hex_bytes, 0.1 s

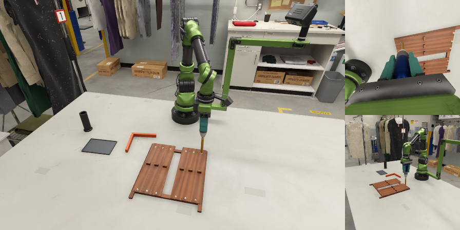R 124 507 665, 2 100 -2, -22 -1 -98, 34. Camera 691, -1 56 83, 100 2 0

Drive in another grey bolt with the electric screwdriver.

7FC7D781B800800800BE5
